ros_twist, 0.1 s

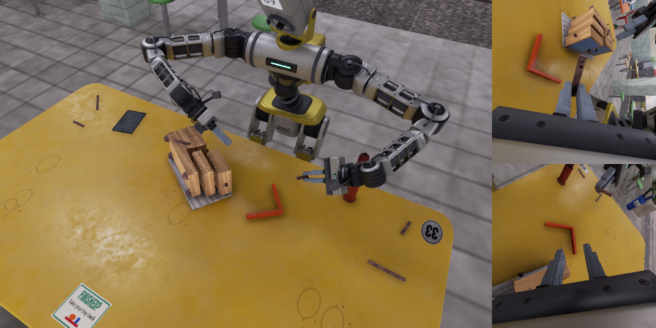R 404 -58 236, 1 79 -62, 56 51 66, 32. L 392 230 197, -2 -85 -53, -59 -41 69, 10. Base. Camera 1108 380 1008, -61 -31 -73, -46 89 0

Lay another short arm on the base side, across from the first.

right_twist: {linear: {x: 0.003, y: 0.183, z: 0.055}, angular: {x: 0.83, y: -0.65, z: 0.37}}
right_gripper: {position: 0.032}
left_twist: {linear: {x: -0.013, y: -0.073, z: 0.104}, angular: {x: -0.68, y: 0.76, z: 0.33}}
left_gripper: {position: 0.000}
cmd_vel: {linear: {x: 0.000, y: 0.000}, angular: {z: 0.00}}
